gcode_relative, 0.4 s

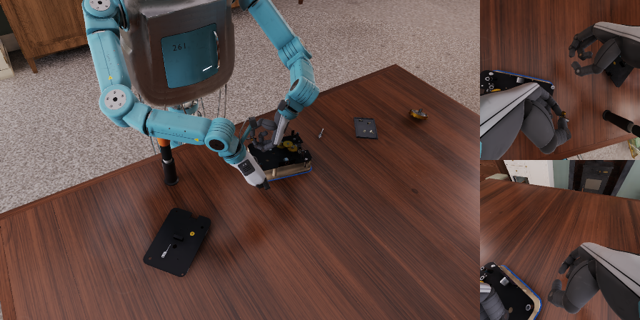R 579 -14 868, -33 55 -77, 91 -4 -42, 7, tips 18 31 107, 18 62 108, 7 44 74. L 460 23 901, -61 -70 -37, -46 -7 89, 1, tips 18 -34 106, 18 -57 108, 6 -44 68. Base. Camera 1174 -472 1698, -59 38 -72, 54 84 0

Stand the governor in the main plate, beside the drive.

T1 G91 G1 X0.0 Y0.0 Z0.0 A0.0 B0.0 C0.0 S7.1
T2 G91 G1 X-3.8 Y13.4 Z-21.4 A14.9 B-4.6 C1.1 S0.6
